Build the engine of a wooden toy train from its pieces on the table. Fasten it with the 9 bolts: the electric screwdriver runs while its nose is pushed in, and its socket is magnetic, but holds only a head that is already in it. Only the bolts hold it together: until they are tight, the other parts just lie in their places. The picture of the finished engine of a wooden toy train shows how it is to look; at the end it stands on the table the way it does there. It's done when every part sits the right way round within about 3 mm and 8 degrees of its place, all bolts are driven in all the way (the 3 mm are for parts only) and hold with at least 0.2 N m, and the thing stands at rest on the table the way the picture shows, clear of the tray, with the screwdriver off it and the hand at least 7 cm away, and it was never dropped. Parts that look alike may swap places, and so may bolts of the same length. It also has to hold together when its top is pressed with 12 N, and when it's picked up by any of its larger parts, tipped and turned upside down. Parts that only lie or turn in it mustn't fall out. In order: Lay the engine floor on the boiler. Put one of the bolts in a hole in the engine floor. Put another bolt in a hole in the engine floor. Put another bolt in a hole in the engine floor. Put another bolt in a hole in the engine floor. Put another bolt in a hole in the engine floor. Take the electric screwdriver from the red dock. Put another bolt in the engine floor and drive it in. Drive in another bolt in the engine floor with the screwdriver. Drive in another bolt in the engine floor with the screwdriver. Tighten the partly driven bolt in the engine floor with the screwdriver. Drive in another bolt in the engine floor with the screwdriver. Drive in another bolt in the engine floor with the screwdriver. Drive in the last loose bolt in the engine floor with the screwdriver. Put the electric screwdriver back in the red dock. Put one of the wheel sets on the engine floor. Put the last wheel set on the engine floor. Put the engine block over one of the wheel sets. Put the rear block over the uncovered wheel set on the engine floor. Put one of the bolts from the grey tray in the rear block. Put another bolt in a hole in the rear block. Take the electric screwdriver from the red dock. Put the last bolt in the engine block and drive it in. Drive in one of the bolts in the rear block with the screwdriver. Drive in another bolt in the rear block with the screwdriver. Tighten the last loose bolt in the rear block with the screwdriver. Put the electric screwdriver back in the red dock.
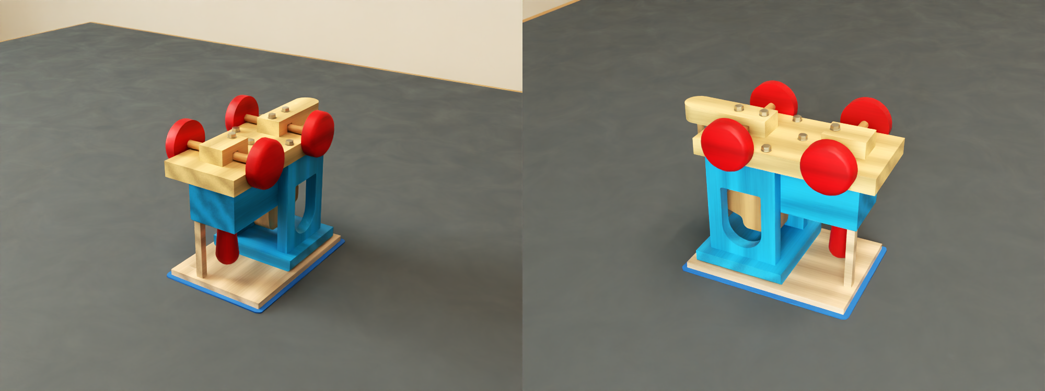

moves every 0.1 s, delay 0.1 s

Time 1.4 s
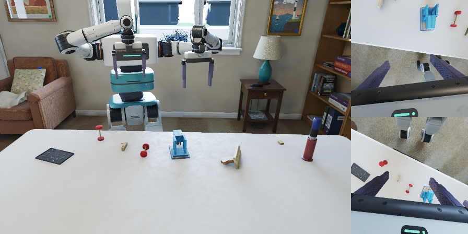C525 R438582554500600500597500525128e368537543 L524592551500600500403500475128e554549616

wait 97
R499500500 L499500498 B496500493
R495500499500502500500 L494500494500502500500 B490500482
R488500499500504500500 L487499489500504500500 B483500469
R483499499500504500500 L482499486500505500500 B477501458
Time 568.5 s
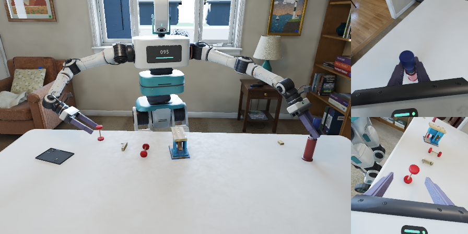C525 R388648537582557495508480402101e341580609 L657630486547571447425501434030e592573588

hold
hold
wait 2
L500500500
hold
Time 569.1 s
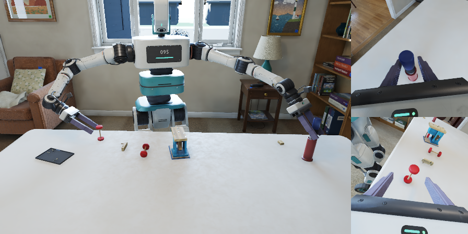C525 R388648537582557495508480402101e341580609 L657630485547571447425501434052e592573588

L500500500
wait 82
R500500500500500500496
R499496499501501498500e501505500 L499498501
R496491499503501494487e503511499 L497495504
R493485499507502487500 L493488508
R490480499510504482492 L489481512
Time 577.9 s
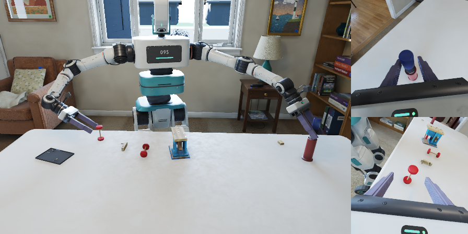C525 R387646537585552496505483402088e342583607 L656629487547571448425501434052e596572592

R492480498510503482500 L486478518499499502500
R497483498509502484500 L484477523498496504504
R504490498506501489500 L484484524495490510500
R510499499503501494500 L485494522492483518503
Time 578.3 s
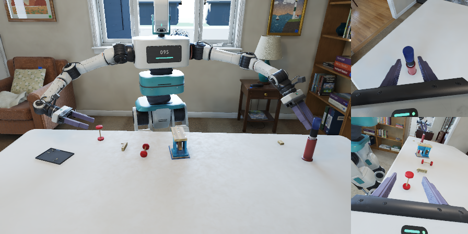C525 R385638536596529498498497400081e343586601 L649619495547571448429496430052e604568605

R511503500502500497500 L489505521489476524500
R508504500501500499503 L491511520487471527500
R504503500 L492514520487468528500
L492513520488467529503
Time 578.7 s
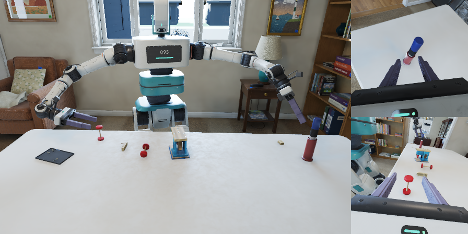C525 R389639536597525498498500400081e344588601 L645622504540578451467462413055e606569612

R500500500 L492512520489467528500
R500500500500500500503 L493512520491466527504
R500500500500500500495 L493512520492465527500
L492512520492465526500
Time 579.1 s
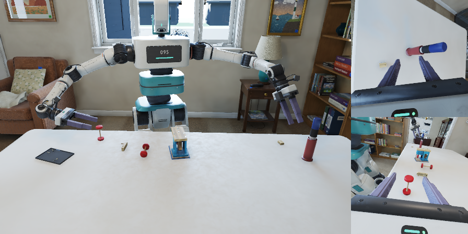C525 R389639536597525498498500400084e344588601 L641627513530585456532448421059e607571617

L493513520493464525500
L493512519494463525504
L492512520496463524500
L493513521497463524500
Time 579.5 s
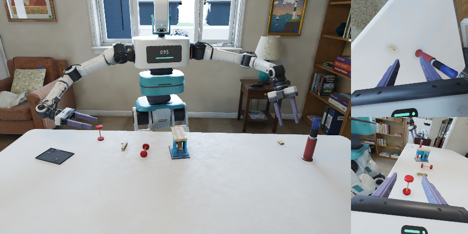C525 R389639536597526498498500400079e344588601 L638632522520590461584464460063e608572622

L493513519498463522500
L494513518499465520500
L495516512499473516500
L498519506500481510504
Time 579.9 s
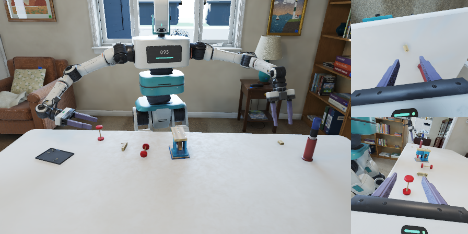C525 R389639536597526498498500400079e344588601 L635638530510593466599493511063e609573625

L499522500501490505500
L500523497
L500519497
L501512497500500500497
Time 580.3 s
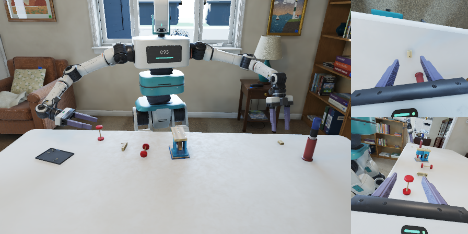C525 R389639536597526498498500400079e344588601 L635647530508594467597500524067e608575623

L500506498
L500502500
L500500500499500500507
hold
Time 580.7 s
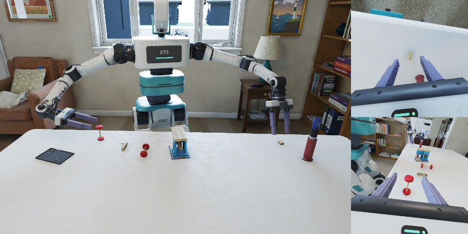C525 R389639536597526498498500400079e344588601 L635650529508594467597500524064e607577622

L500500500
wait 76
R500500500500500500496
R501501500
R503502500500500500485
R504502500
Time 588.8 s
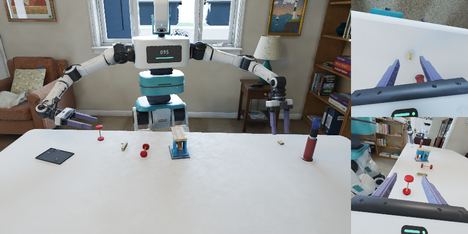C525 R389639536597526498498500400074e344588601 L635650529508594467597501524064e607577623

R505503500500500500489
R507503500
R508503500
R508502500
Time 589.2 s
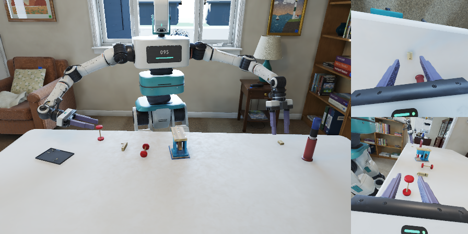C525 R392640536597526498498500400053e344589602 L635650529508594467597501524064e607577623

R508502500
R508503500
R507503500500500500503
R506502499
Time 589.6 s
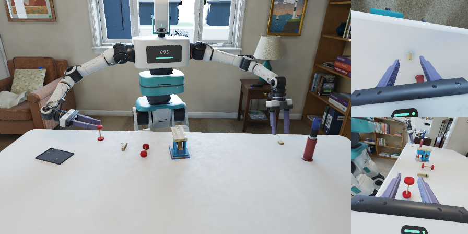C525 R395641536597526498498500400053e345590602 L635650529508594467597501524064e607577623

hold
R501500500500500500494
hold
hold
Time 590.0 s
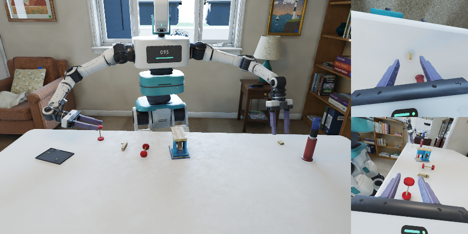C525 R396642536597525498498500400056e345590602 L635650529508594467597501524064e607577623

R500500500500500500505
hold
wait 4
R500500500500500501460
R500500500500500501460
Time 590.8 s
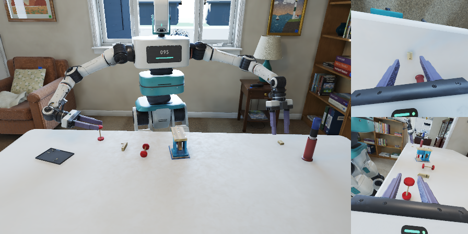C525 R396642536597526498498500400051e345590602 L635650529508594467597501524064e607577623

R500500500500500500460
hold
hold
R500500499500500500466
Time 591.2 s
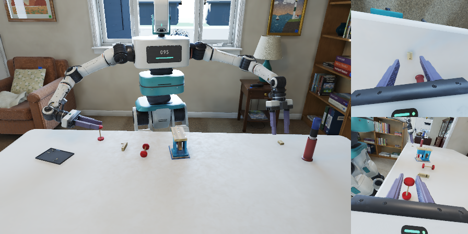C525 R396642536597526498498500400034e345590602 L635650529508594467597501524064e607577623

hold
R500500500
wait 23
R500499500
R500496500
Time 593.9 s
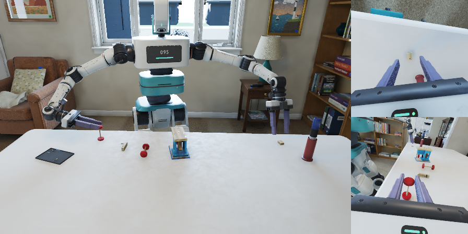C525 R396642536597526498498500400034e345590602 L635650529508594467597501524064e607577623

R500489500
R502479500502500500500
R507473499507501498500
R517474498517501496500e495484494
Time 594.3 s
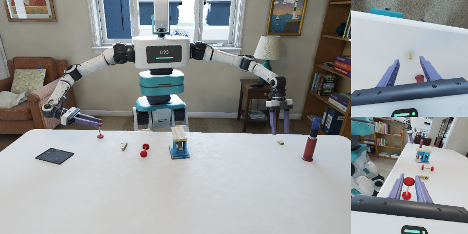C525 R397635536597526498498502400034e343586604 L635650529508594467597501524064e607577623

R527480496527501495500
R535487496536500496500
R538492496541500498500
R537494496540499501500e505500473
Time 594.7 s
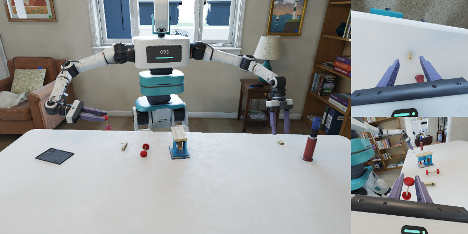C525 R408628535598520507498539408034e342580597 L635650529508594467597501524064e607577623

R536495496539498503500
R537496497540497507500
R539497497541496510500
R539497495541495514500
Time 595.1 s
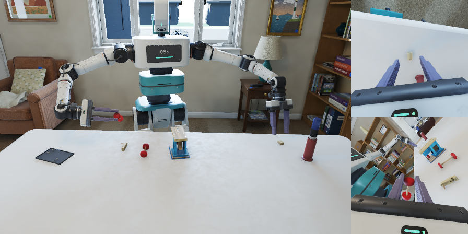C525 R426625533596517524496589454034e347587583 L635650529508594467597501524064e607576622

R538496495540495517500
R537496495539497520500
R536497496537498523500
R535497496535498526500
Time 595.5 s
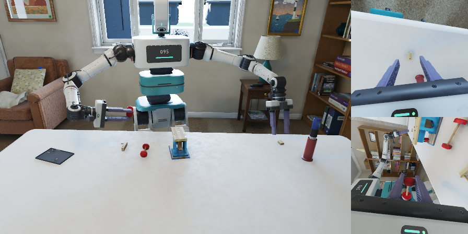C525 R443624531588522542471595511034e357593569 L635650529508594467597501524064e607576622

R534498496533499528500
R534498496531501530500
R533497496528502532500
R532498495525504535500
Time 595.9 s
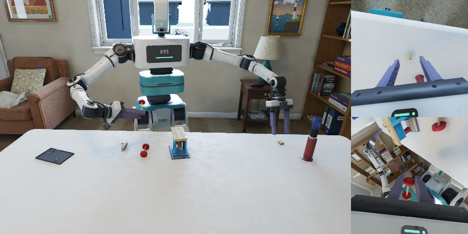C525 R458623529575534557436558550034e371593553 L635650529508594467597501524064e607576622

R531499495521505536500
R529500496517506537500
R526500496513508538500
R526501495510510538500
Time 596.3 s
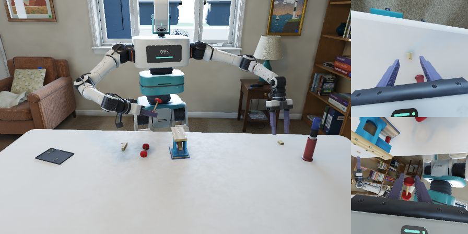C525 R471623528555552565424500565034e387586539 L635650529508594467597501524064e607576622

R526501495507511538500
R525500495503513538500
R524500494499515537500
R522501493496516535500
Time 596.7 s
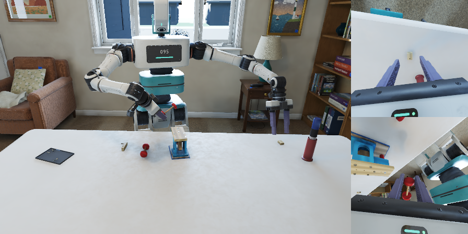C525 R482623525530573562450457575034e407575531 L635650529508594467597501524064e607576622

R521502493494516532500
R516505495494514525500
R511508497495510517500
R506509498497505509500
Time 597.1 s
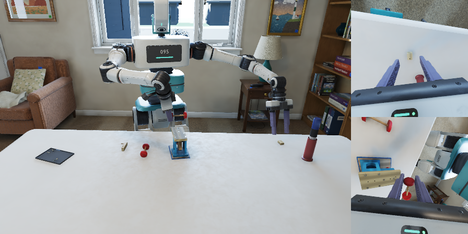C525 R490625523507585551489450586034e423568529 L635650529508594467597501524064e607576622

R502508499499502503500
R500505500
hold
hold
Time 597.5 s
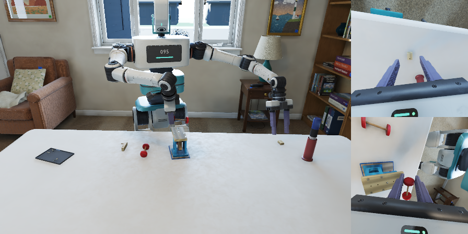C525 R491627523504587550494451587034e425568529 L635650529508594467597501524064e607576622

hold
hold
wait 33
R499500496
R498501490
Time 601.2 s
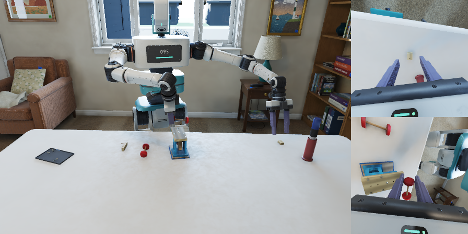C525 R491627522505587550494450587034e425568529 L635650529508594467597501524064e607576623

R497502486
R496502485
R497503487
R499505493
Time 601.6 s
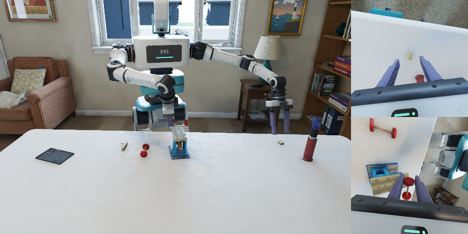C525 R489628516505586550494450586034e428568530 L635650529508594467597501524064e607576623

R500506498
R500506499
R500505500
R500505500
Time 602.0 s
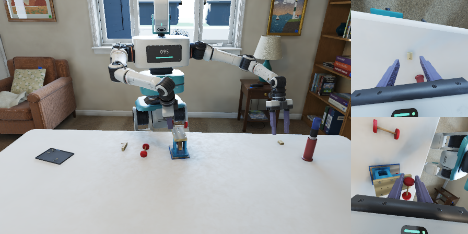C525 R490631515505587550494450587034e429569530 L635650529508594467597501524064e607576623

R499505500
R499505500
R499504500
R498502500
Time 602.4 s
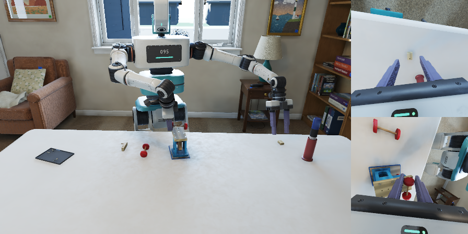C525 R489633515505587550494450587034e429570530 L635650529508594467597501524064e607576623

R498501499500500499500
R498502499501500497500
R499503500501500495500
R499504500501500494500
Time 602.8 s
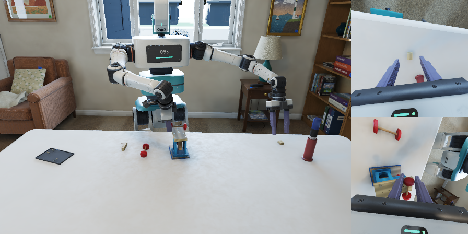C525 R488634515508586550492450586034e426571530 L635650529508594467597501524064e607576623

R499504500501500494500
R499504499501501494500
R500505500501500495500
R500505500501500496500
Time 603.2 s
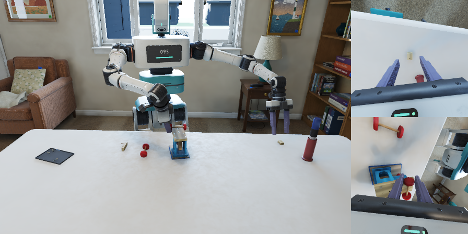C525 R488636515515584552489450586034e422573530 L635650529508594467597501524064e607576623

R501505500500500497500
R501504500
R501504500500500499500
R500503500
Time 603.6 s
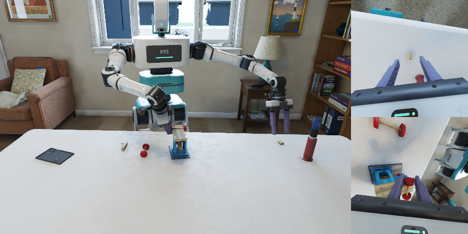C525 R488638515518584552486450585034e420575530 L635650529508594467597501524064e607576622

R500503501
hold
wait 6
R500501500
R500500500500500501515
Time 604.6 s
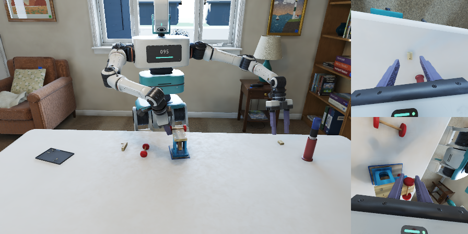C525 R488638515519583552486450585034e420575530 L635650529508594467597501524064e607576623

R500500500500500501514
R500500500500500500500
hold
hold
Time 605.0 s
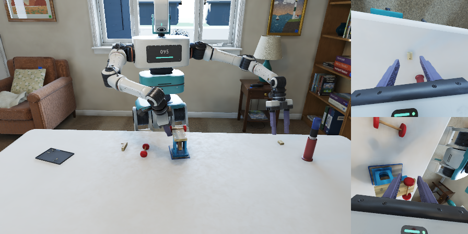C525 R488638515518583552487450585048e420575530 L635650529508594467597501524064e607576623

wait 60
R500498499
R499496498
R498490495
R497485493500500500504
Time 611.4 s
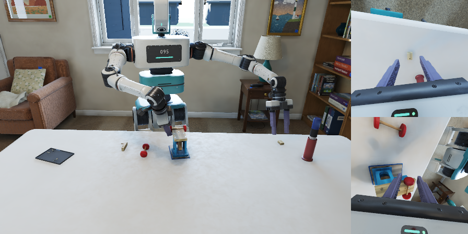C525 R488637514518583552487450585048e421574530 L635650529508594467597501524064e607576623

R497480493499499499500
R494479494499497498510
R486488492497492495500
R479502489494487492513
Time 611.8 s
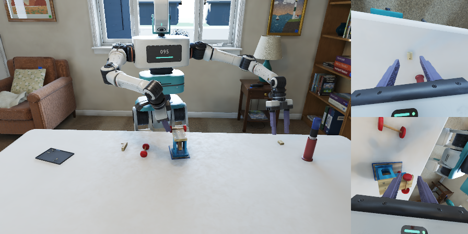C525 R486629511519584551482451586058e418570529 L635650529508594467597501524064e607576623

R472517487492481489500 L500500500
R469526486491477487513
R467530485490476486500
R467531485489476487511
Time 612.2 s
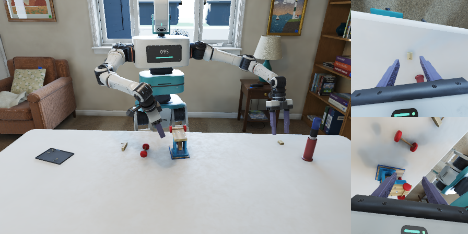C525 R473637505519586547450468580084e409574530 L635650529508594467597501524064e607576623

R468530485489477488500
R471527487490478489505
R478520490493483492500
R487512494496489495500
